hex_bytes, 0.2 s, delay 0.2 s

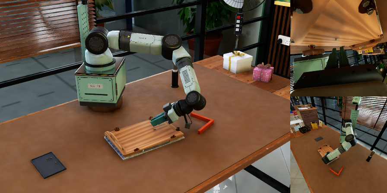R 25 806 1342, -83 55 13, -15 0 -99, 11. Camera 875, -1 45 89, 100 2 0

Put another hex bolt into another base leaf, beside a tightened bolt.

83880B806800800800E1A
